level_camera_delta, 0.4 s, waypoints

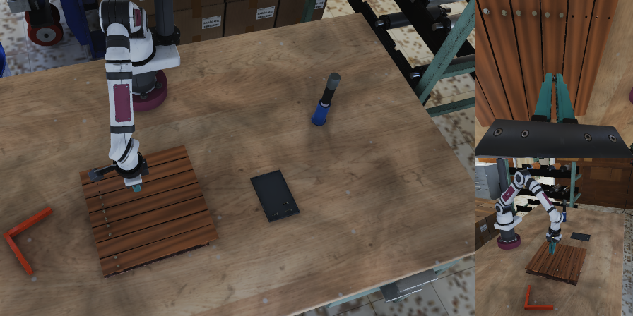R -177 1125 595, 0 99 16, -28 -15 95, 6. Camera 1210, 7 85 52, 100 -8 0

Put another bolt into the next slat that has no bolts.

R428501504493535468494
